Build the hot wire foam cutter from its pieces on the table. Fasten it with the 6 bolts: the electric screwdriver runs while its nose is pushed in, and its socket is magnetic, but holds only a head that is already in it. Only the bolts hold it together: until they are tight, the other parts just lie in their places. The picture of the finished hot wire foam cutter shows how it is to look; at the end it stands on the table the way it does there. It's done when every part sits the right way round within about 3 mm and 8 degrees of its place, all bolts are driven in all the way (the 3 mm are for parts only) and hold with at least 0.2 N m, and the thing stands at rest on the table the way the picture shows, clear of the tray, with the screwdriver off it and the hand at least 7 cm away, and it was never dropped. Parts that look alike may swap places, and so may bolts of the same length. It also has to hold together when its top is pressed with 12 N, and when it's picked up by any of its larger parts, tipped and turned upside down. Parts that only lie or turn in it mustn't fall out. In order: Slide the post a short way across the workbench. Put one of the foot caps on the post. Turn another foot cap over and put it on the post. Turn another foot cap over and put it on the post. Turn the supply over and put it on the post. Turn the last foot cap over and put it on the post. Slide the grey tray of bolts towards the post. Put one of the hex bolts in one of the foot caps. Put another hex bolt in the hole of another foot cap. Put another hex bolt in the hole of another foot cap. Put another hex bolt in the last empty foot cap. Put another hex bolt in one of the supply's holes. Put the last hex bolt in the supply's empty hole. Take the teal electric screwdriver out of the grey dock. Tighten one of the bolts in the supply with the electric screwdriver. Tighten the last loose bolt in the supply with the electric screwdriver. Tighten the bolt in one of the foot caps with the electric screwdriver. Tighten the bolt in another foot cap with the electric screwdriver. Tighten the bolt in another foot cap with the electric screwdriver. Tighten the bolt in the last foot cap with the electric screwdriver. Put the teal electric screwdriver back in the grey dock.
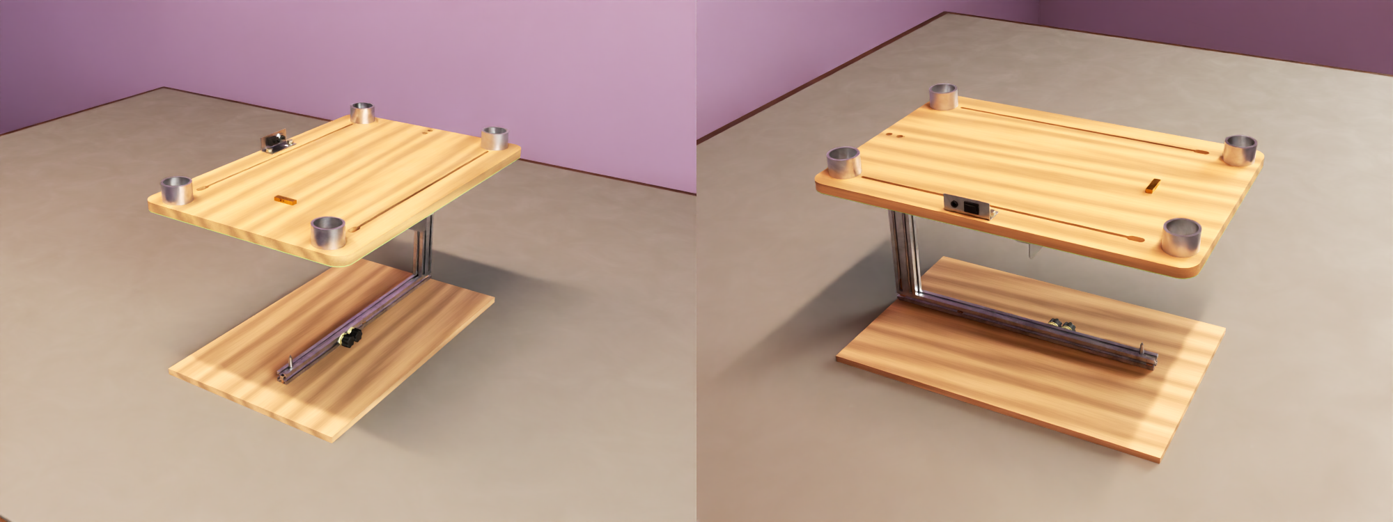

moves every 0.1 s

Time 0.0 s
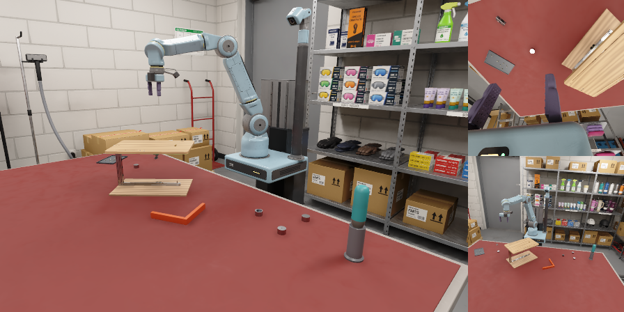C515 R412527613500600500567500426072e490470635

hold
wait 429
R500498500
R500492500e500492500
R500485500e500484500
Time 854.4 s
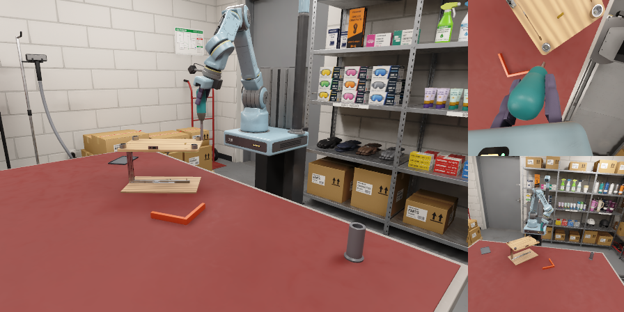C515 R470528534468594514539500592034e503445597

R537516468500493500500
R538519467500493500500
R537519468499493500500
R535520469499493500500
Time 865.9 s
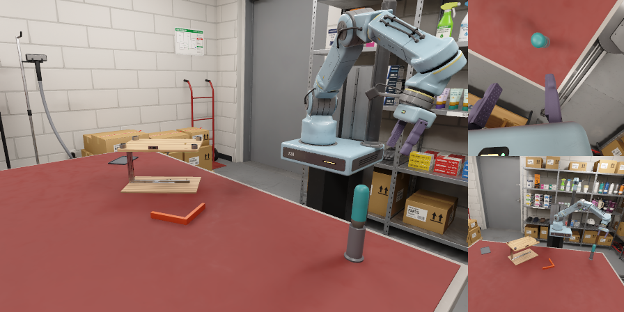C515 R590542424466594505514500599070e591467497

hold
hold
hold
hold
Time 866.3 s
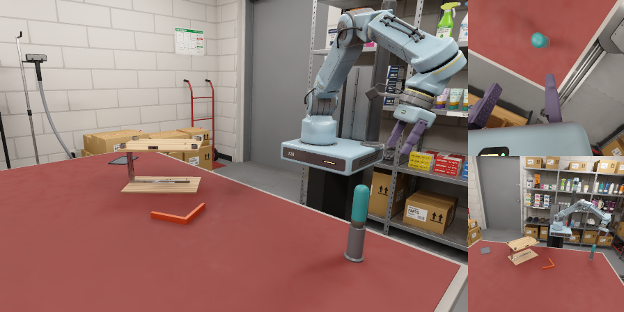C515 R590542424466594505514500599070e591467497

done
